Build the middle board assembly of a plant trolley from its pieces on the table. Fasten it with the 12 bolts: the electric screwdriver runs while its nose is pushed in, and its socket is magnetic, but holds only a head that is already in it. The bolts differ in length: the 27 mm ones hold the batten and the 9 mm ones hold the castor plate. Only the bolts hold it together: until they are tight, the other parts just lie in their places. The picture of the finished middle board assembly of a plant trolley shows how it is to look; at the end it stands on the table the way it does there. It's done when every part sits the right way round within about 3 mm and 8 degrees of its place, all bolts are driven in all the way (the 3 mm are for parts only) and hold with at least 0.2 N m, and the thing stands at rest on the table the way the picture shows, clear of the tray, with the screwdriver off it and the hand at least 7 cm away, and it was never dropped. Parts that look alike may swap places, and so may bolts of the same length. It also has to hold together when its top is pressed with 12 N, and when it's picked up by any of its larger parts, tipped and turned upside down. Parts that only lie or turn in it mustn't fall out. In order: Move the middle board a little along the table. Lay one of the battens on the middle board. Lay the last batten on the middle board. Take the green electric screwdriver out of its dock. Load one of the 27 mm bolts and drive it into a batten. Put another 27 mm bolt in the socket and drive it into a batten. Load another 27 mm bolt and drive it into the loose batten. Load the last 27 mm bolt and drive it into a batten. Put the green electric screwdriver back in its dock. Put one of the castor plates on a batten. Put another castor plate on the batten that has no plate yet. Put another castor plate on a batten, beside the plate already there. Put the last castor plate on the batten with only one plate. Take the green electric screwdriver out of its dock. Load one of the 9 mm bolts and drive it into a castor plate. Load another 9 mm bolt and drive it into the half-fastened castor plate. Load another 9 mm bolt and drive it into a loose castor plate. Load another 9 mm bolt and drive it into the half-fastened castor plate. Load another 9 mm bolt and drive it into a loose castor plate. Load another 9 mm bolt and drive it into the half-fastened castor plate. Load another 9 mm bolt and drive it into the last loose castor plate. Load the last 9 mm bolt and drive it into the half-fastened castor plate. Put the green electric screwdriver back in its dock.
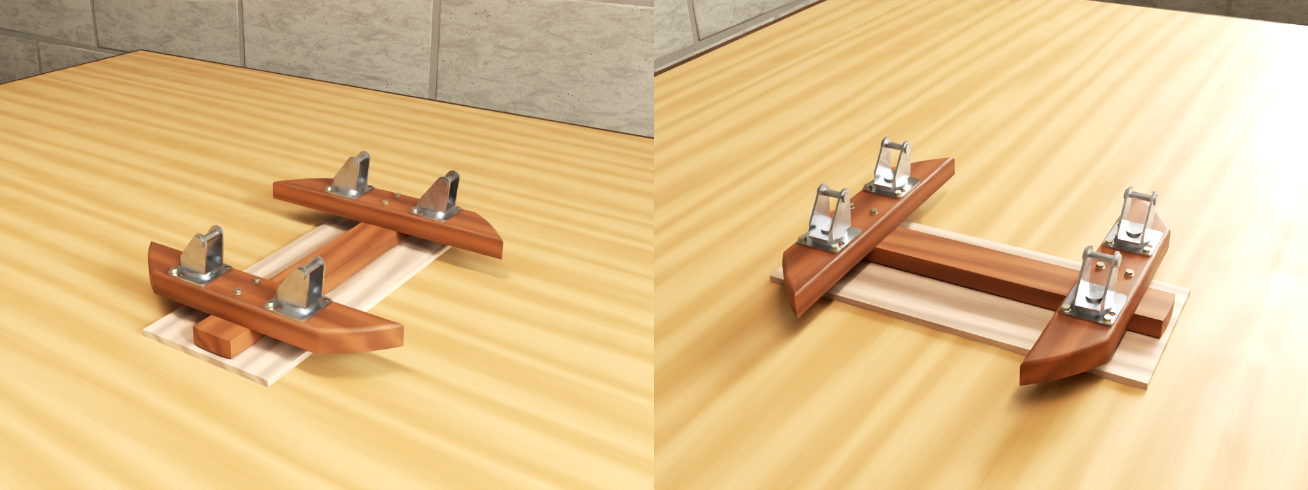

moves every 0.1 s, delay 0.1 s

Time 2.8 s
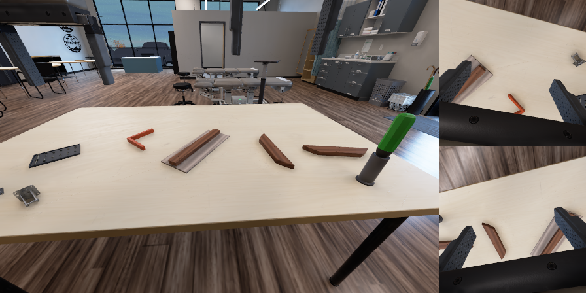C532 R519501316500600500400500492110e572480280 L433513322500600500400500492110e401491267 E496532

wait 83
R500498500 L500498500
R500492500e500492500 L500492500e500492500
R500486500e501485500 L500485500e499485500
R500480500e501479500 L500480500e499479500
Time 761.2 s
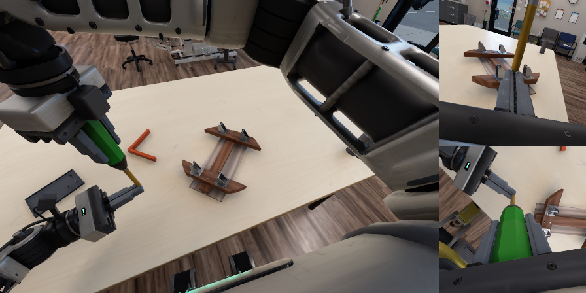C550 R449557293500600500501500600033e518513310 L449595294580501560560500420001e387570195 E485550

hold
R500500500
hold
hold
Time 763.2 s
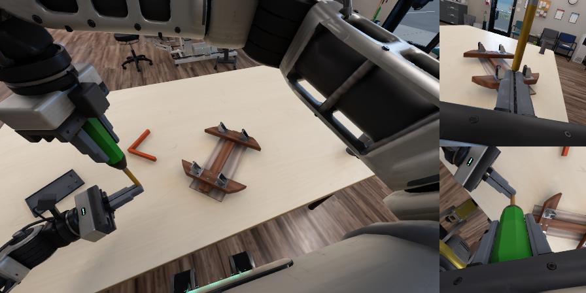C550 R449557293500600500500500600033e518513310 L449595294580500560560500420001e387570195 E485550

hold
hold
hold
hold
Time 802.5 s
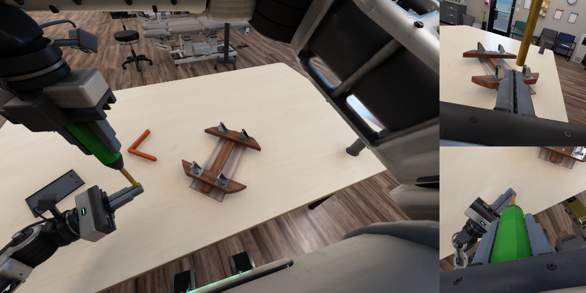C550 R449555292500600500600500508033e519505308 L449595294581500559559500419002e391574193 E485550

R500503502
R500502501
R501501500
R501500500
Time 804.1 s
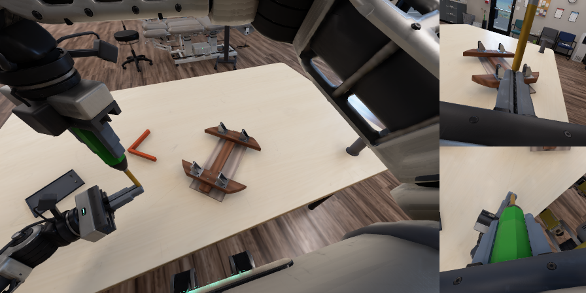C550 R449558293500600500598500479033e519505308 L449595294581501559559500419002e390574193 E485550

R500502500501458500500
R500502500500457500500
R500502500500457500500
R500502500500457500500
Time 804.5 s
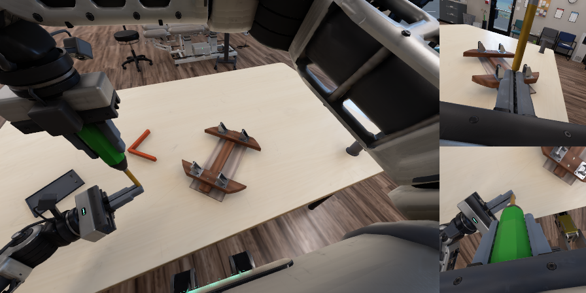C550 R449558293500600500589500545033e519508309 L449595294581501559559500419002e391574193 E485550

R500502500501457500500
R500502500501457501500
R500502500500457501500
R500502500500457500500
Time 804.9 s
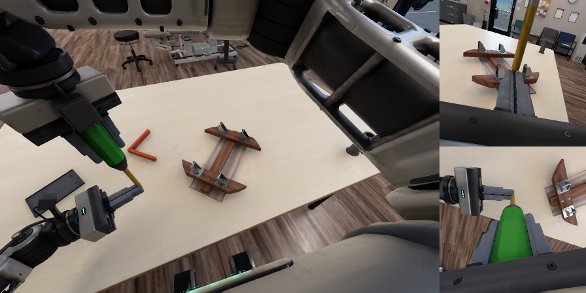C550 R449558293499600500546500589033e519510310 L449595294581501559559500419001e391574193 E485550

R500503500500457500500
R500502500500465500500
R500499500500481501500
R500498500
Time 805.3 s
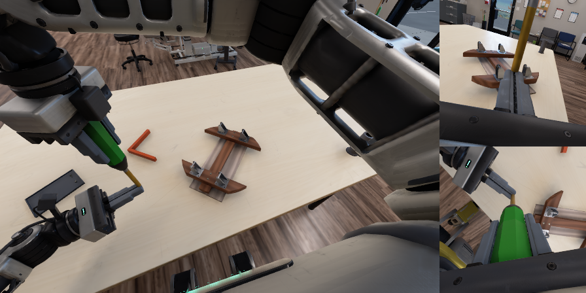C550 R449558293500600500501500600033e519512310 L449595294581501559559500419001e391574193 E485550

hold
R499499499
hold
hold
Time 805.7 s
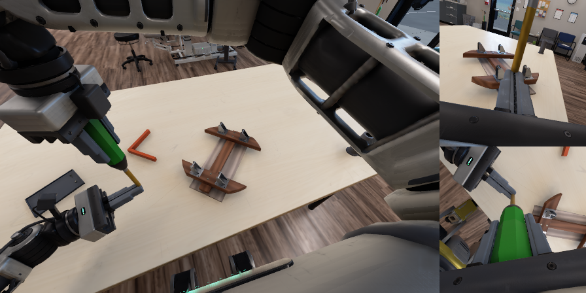C550 R449558293500600500500500600033e519512310 L449595294581500559559500419001e391574193 E485550

hold
hold
hold
hold
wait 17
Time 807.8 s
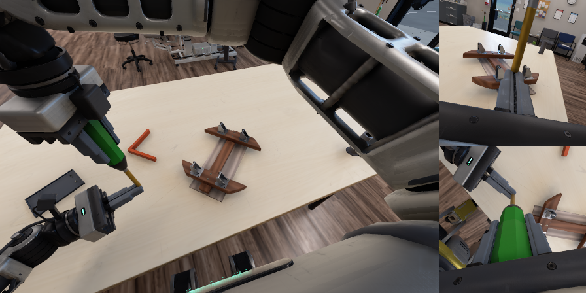C550 R449558293500600500500500600033e519512310 L449595294581500559559500419001e391574193 E485550

hold
hold
hold
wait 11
L501500500500500500514
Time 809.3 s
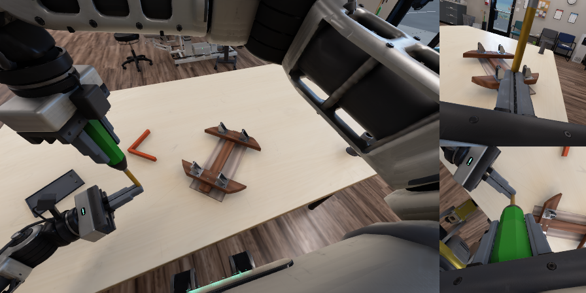C550 R449558293500600500500500600033e519512310 L449595294581500559559500419001e391574193 E485550

L501501500500500500511
R501499500500500500500
R504500501 L498500499
R509500502 L494500496
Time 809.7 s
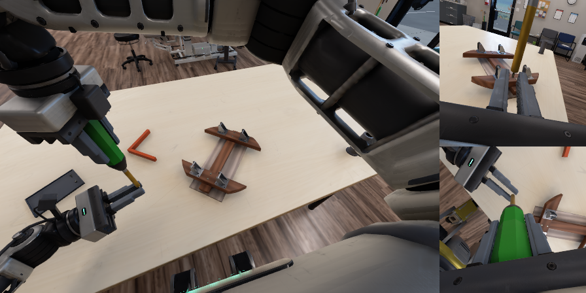C550 R449558293499600500500500600033e519512310 L449595293581500559559500419012e391574193 E485550

R518502504 L488501495500501503500
R528504506 L480503495500503506497
R537505508 L472506499500506512500
R543506510 L466509503500509518500
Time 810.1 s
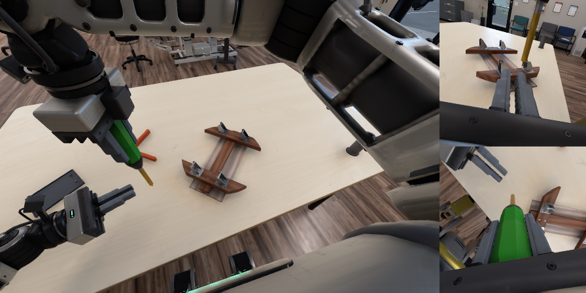C550 R458559295499600500500500600033e526513314 L443596292582505557557504418008e389570193 E485550

R547506510 L461511509501511523500
R548507510 L457514514501513526500
R548507510 L455515516500513528500
R548507510 L455515516500513530500
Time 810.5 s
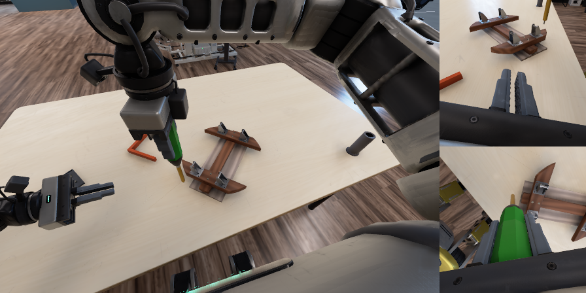C550 R481563300499600500500500600033e550516319 L423602297583539540533523409008e379561205 E485550

R546507510 L454515515500514530500
R544508510 L453514516500514529500
R537511508 L453513516500513529500
R528514505 L453513517500514530500
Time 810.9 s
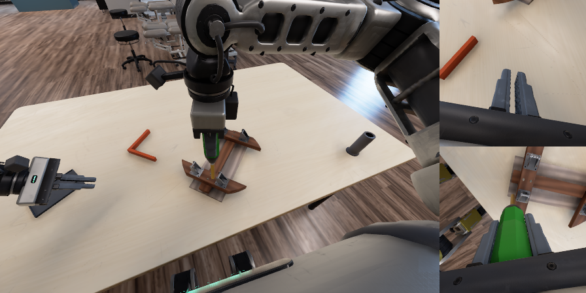C550 R499568304499600500500500600033e570521318 L403608304565572525502531405008e378560219 E485550

R517518503 L452512517500514530500
R508520502 L451512518501514529500
R502520501 L452512517501514528500
R500518500 L454512517501513527500
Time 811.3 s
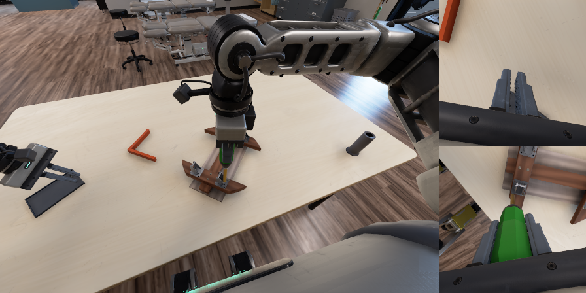C551 R504575305499600500500500600033e575524317 L384612310537592515473526407008e378559229 E485550

R500514499 L462515515501511523500
R500509499 L472518511501508518500
R500504500 L483521507501505512500
L492521504501503506500
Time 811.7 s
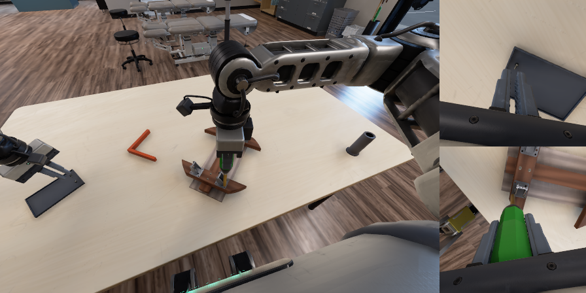C551 R504581305499600500500500600033e575528317 L368620315508599512453515413008e381559239 E485550

L498518502
L500512501
L500507500500500500500
hold
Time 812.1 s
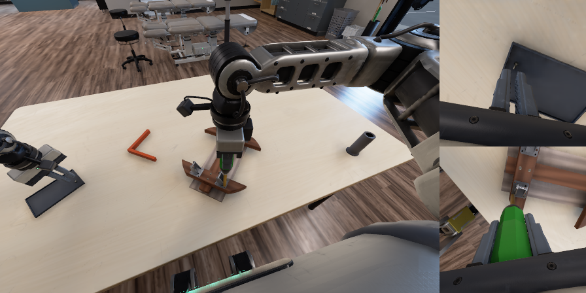C550 R504581305499600500500500600033e575528317 L367626316507599512452514414008e382561240 E485550

hold
hold
hold
hold
hold
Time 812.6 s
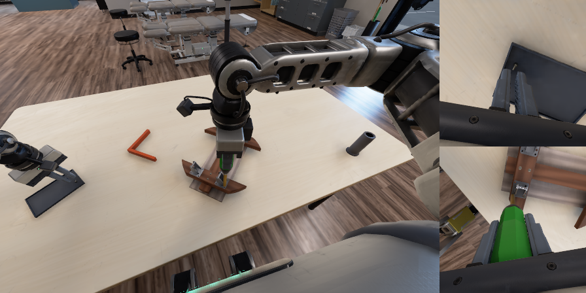C550 R504581305499600500500500600033e575528317 L367626316507599512452514413008e382561240 E485550

hold
hold
hold
hold
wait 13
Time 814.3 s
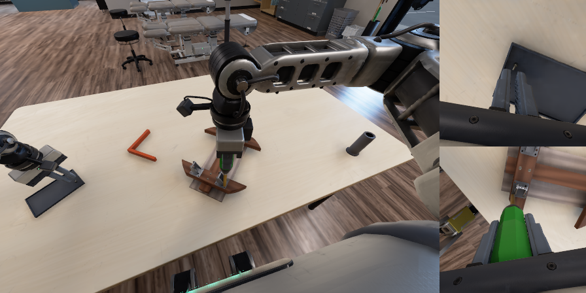C550 R504581305499600500500500600033e575528317 L367626316507599512452514413008e382561240 E485550

hold
hold
hold
hold
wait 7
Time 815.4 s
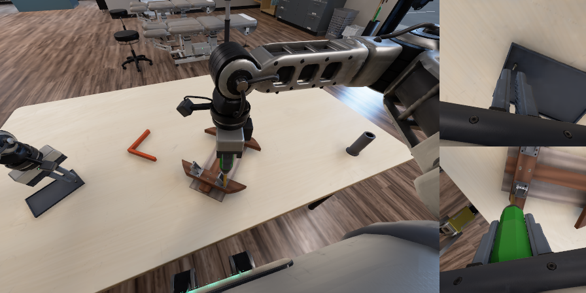C550 R504581305499600500500500600033e575528317 L367626316507599512452514413008e382561240 E485550

hold
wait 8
L500500500500501500500
R500500500 L501501500500504500500
L501503501500508500500
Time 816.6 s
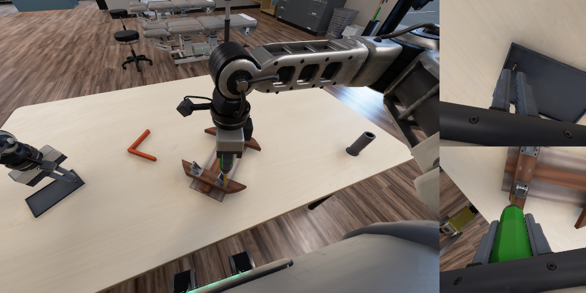C550 R504581305499600500500500600033e575528317 L367626316507599512451514414008e382561240 E485550

R500500500 L501504501500511500500
R500501500 L501504502500512500500
R500502500 L500505501500508500500
L500505500500503500503
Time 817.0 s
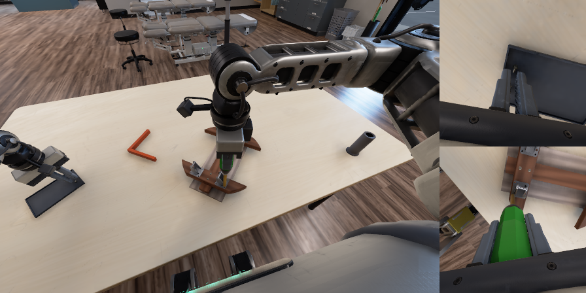C550 R504582305499600500500500600033e575529317 L368628316509599511439514422008e383561242 E485550

R500500500 L500504500500501500503
R500500500 L500503500500500500496
hold
R499499500
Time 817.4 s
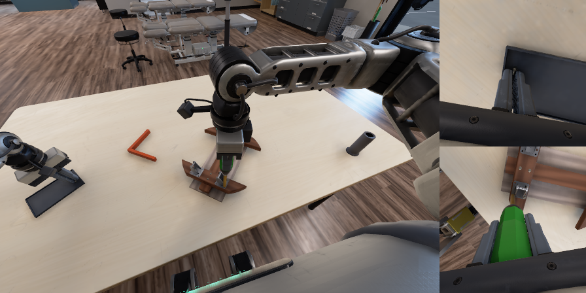C550 R504583305499600500500500600033e575529317 L368629317509599511437514424005e384562243 E485550

hold
R499499499
R501499499 L500500499
L500501498499500501500
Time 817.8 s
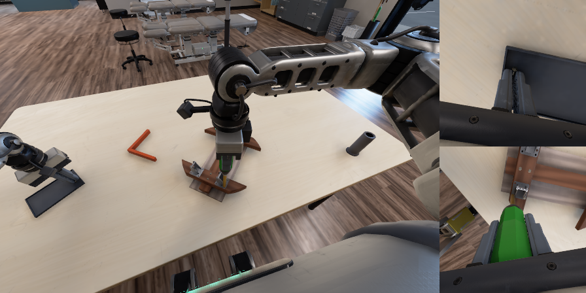C550 R504583305499600500500500600033e575529317 L368629317509599511437514423005e383562243 E485550

R501500500 L500502498494500506500
R500500501 L501502499490500509500
R500501501 L502502499492500506500
R500501500
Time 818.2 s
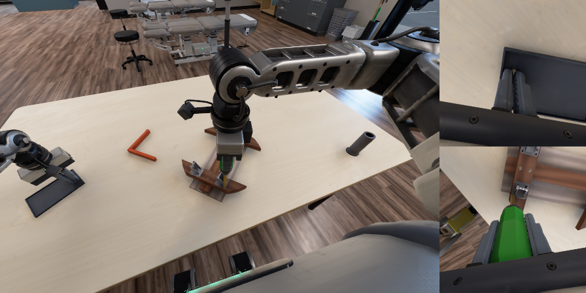C550 R504583305499600500500500600033e576530317 L368630316500600501437501423005e385561247 E485550

hold
hold
L500501499500500500495
hold
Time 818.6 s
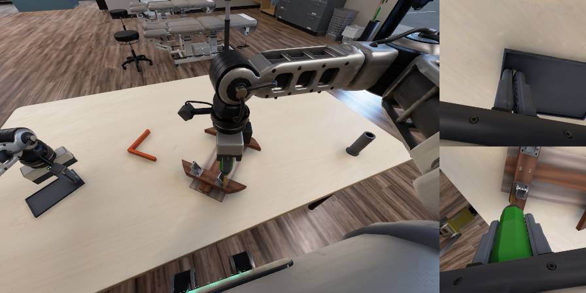C550 R504584305499600500500500600033e576530317 L368630316500600500437500423004e385561247 E485550

L500502499
hold
hold
R499499500
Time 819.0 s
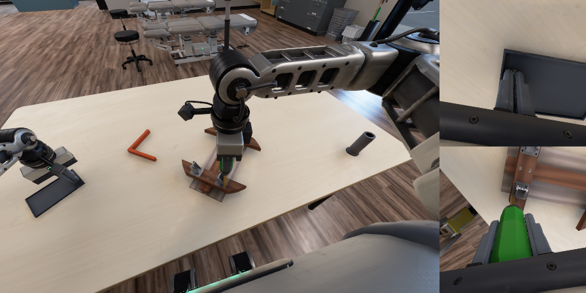C550 R504584305499600500500500600033e575530317 L368630316500600500437500423002e385561247 E485550

hold
hold
R500499500
hold
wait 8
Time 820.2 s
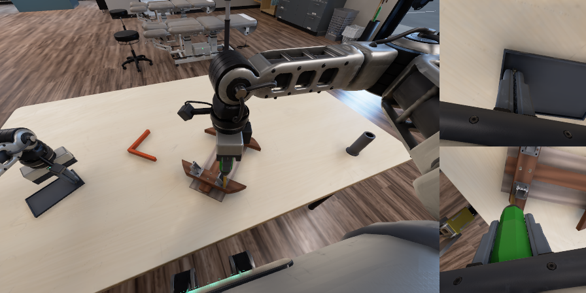C550 R504584305499600500500500600033e575530317 L368630316500600500437500423002e385561247 E485550

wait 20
R500501500 L500499500
R500504500 L500494500
R500505500 L499484500
R500507500 L500477500
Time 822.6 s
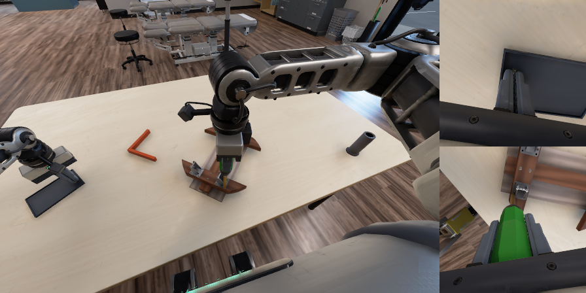C550 R504585305499600500500500600033e575530317 L368627315500600500437500423002e384560246 E485550

R500506500 L506473499499499497500
L513473496497498493500
L524477492494497488500
R500505500 L535481489492496483500
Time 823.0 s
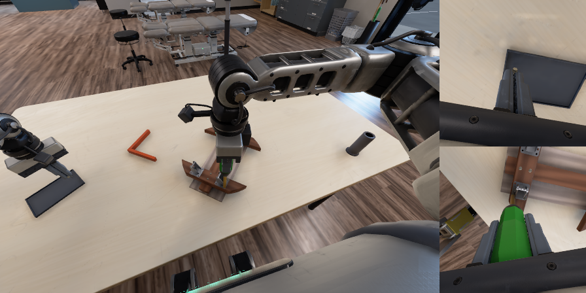C550 R504585305499600500500500600033e575531317 L374616314509599496439503421002e382557245 E485550

L545486487490494478500
L552489485488492474500
L556489484487492472500e507515501
L556487484487492471500
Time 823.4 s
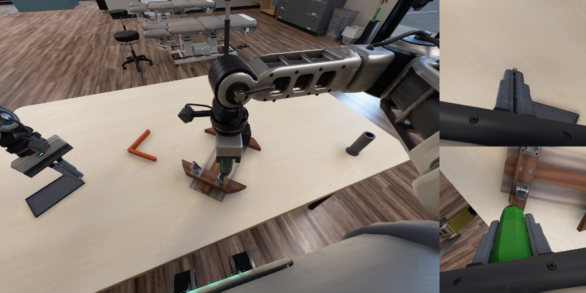C550 R504585305499600500500500600033e575531317 L395610308544588484450510414002e384560246 E485550

L556487485487492471500e503511495
L556487486487492472500
L554486486487492472500
L554485486488492471500
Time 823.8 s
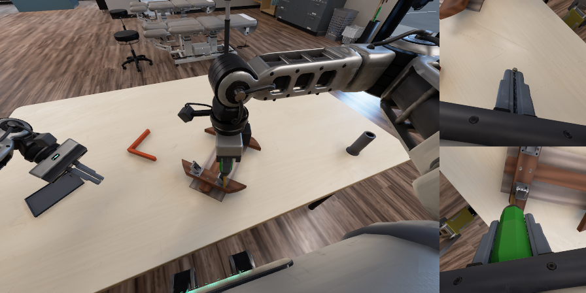C550 R504585305499600500500500600033e575530317 L416604302574563477463511408002e385563244 E485550

L553485486488491472500
L551485486487492472500
R500505500 L546486488488493474500
L540488491490493478500
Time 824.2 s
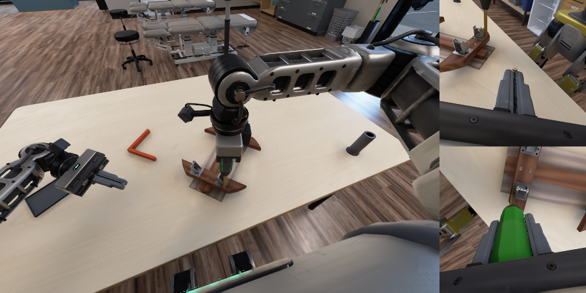C550 R504585305499600500500500600033e575530317 L438598296595524479477506403002e388573237 E485550

L529491493493495484500
L519494495495497489500
L510497498497498494500
hold
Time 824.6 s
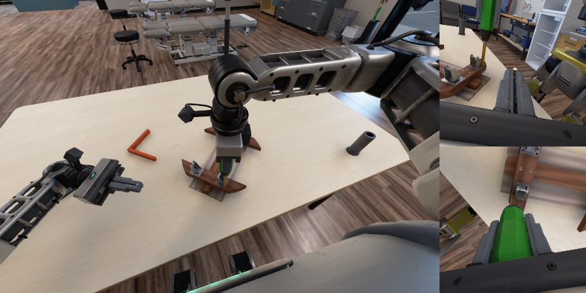C550 R504585305499600500500500600033e575531317 L449594293599501485485500401002e392580231 E485550

hold
hold
hold
hold
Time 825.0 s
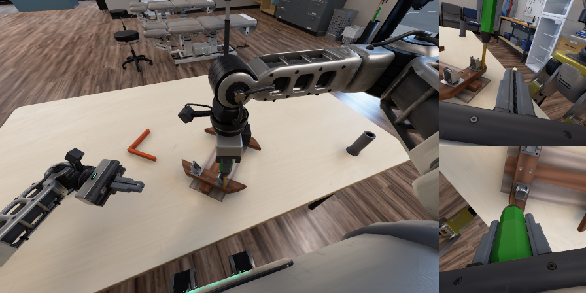C550 R504585305499600500500500600033e575531317 L450594293599500485485500401002e393580230 E485550

hold
hold
hold
hold
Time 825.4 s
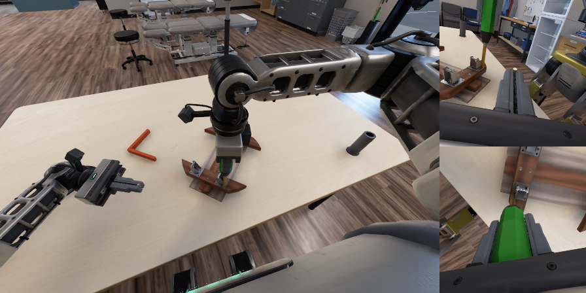C550 R504585305499600500500500600033e575531317 L450594293599500485485500401002e393580230 E485550

hold
hold
hold
hold
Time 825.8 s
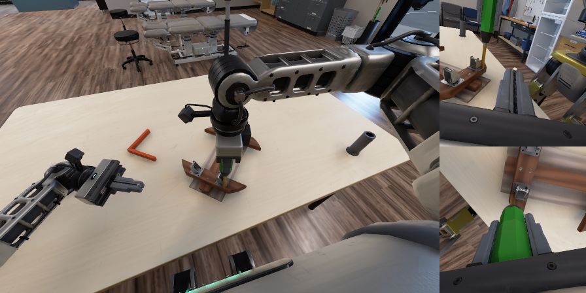C550 R504585305499600500500500600033e575531317 L450594293599500485485500401002e393580230 E485550

hold
hold
hold
hold
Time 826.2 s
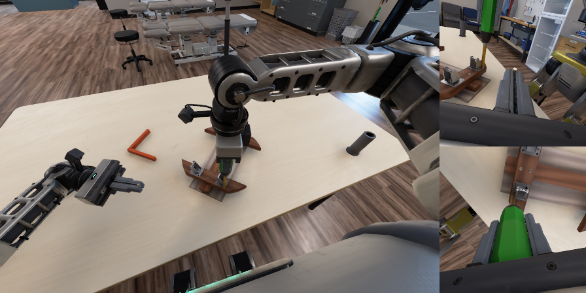C550 R504585305499600500499500600033e575531317 L450594293599500485485500401002e393580230 E485550

hold
hold
hold
hold
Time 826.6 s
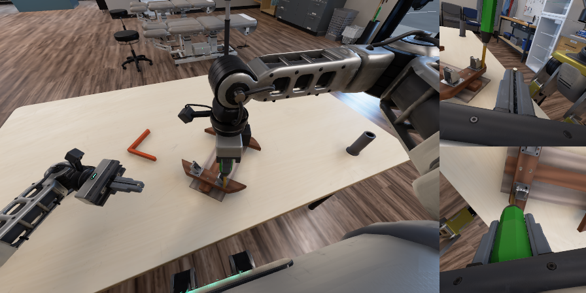C550 R504585305499600500500500600033e575531317 L450594293599500485485500401002e393580230 E485550

hold
hold
hold
hold
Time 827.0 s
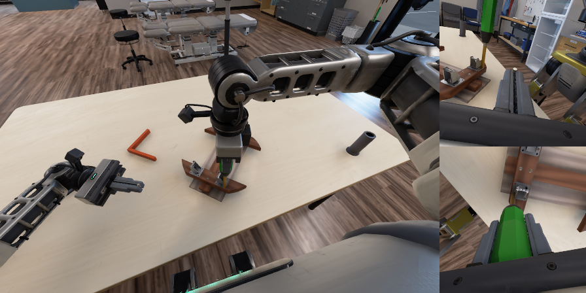C550 R504585305499600500500500600033e575531317 L450594293599500485485500401002e393580230 E485550

hold
hold
R500504500
hold
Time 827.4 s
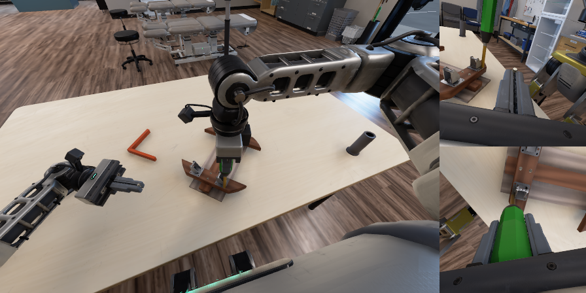C550 R504585305499600500500500600033e575531317 L450594293599500485485500401002e393580230 E485550

R500505500
hold
hold
hold
